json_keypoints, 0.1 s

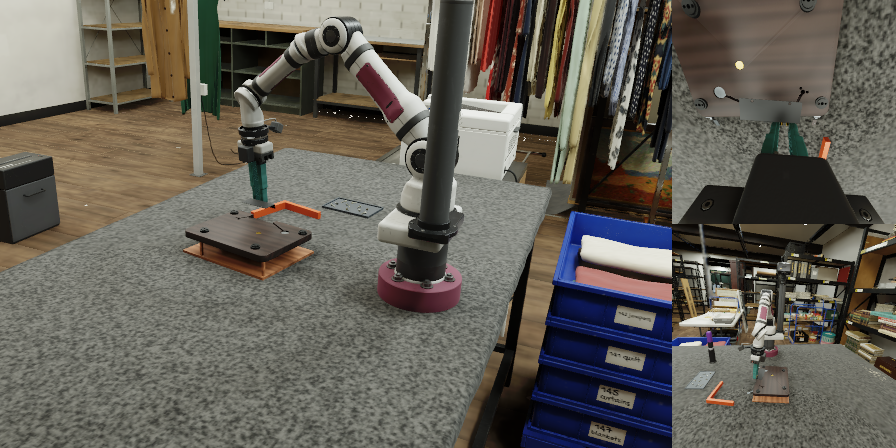R 437 -106 105, -6 -8 -100, 96 -29 -3, 13. Camera -286 1144 587, 36 -86 -36, -92 -40 4
{"arm": {"points": [443.6, -96.4, 224.1, 420.8, -101.3, 105.2, 452.4, -110.9, 104.1]}}

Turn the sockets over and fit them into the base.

{"arm": {"points": [440.4, -119.6, 195.7, 431.4, -118.1, 75.6, 451.0, -122.0, 75.8]}}
